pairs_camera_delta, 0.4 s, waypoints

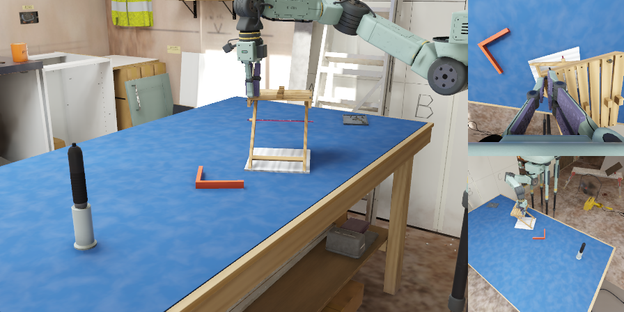R 52 -194 1535, 4 95 31, 41 -30 86, 5. Base. Camera 529, -1 -95 -32

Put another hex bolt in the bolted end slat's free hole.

position x=+0 y=+2 z=+1 rotation rx=-0.1 ry=+0.0 rz=+0.0 grip=+14 | base forward=+0 left=+0 turn_left=+0.0
